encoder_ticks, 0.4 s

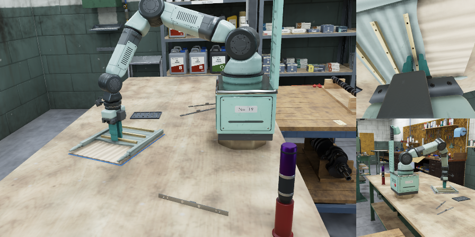R joints 12 65 29 95 -50 35 -114, 503 42 791, 0 0 -100, 35 94 0, 19. Camera 81 1213 1284, 13 -93 -33, -99 -12 -5
2184,2782,2375,3125,1479,2441,752,19

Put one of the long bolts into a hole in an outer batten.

2186,2776,2379,3128,1482,2445,750,22
